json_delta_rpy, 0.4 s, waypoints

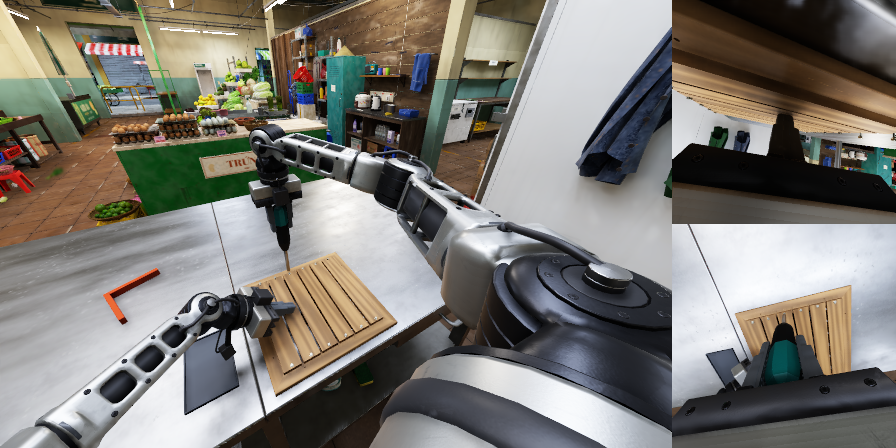R 544 -331 963, 0 0 -100, -29 -96 0, 32. L 436 -252 799, -10 -80 -60, 99 -12 0, 0. Base. Head -47 33. Camera 101 -65 1285, 57 -61 -54, -73 -68 0

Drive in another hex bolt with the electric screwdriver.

{"right": {"position": {"x": 7.2, "y": 27.8, "z": 6.3}, "rotation": {"roll": -0.1, "pitch": 0.0, "yaw": 0.0}, "grip": 0.00}, "left": {"position": {"x": -0.1, "y": 1.1, "z": -3.9}, "rotation": {"roll": 0.5, "pitch": 0.0, "yaw": 0.0}}, "base": {"forward": -0.1, "left": 0.0, "turn_left": 0.0}, "head": {"pan": 0.1, "tilt": 0.0}}
